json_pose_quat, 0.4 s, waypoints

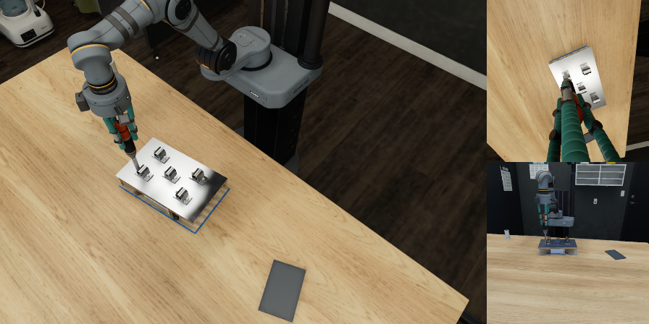R 599 16 243, 0 0 -100, -87 -50 0, 33. Base. Camera 866 693 1080, -42 -38 -83, -67 74 0
{"arm": {"position": [0.599, 0.016, 0.243], "rotation": [0.002, -0.865, 0.502, -0.001], "gripper": 0.033}, "base": [0.000, 0.000, 0.000]}

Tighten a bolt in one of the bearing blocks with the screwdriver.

{"arm": {"position": [0.599, 0.016, 0.238], "rotation": [0.004, -0.867, 0.498, 0.001], "gripper": 0.000}}
